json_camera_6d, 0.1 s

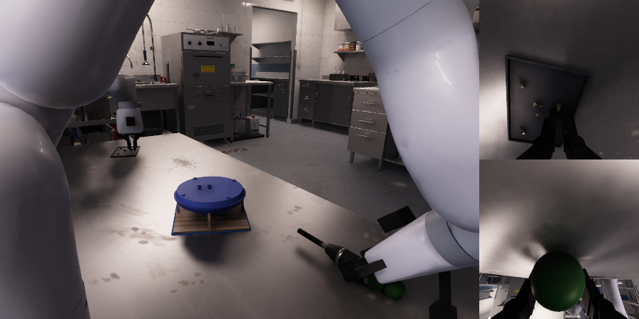R 209 176 492, -40 50 77, -83 16 -54, 56. L -453 -63 1223, 3 98 21, 91 -11 41, 10. Camera 343, 1 -95 -30
{"right": {"position": [0.209, 0.176, 0.492], "rotation": [0.392, 0.852, -0.348, -0.828, 0.161, -0.538], "gripper": 0.056}, "left": {"position": [-0.453, -0.063, 1.223], "rotation": [-0.421, -0.176, 0.890, 0.907, -0.114, 0.406], "gripper": 0.010}}

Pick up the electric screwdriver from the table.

{"right": {"position": [0.209, 0.176, 0.492], "rotation": [0.391, 0.852, -0.347, -0.828, 0.161, -0.537], "gripper": 0.056}, "left": {"position": [-0.453, -0.062, 1.223], "rotation": [-0.421, -0.177, 0.889, 0.906, -0.115, 0.407], "gripper": 0.010}}
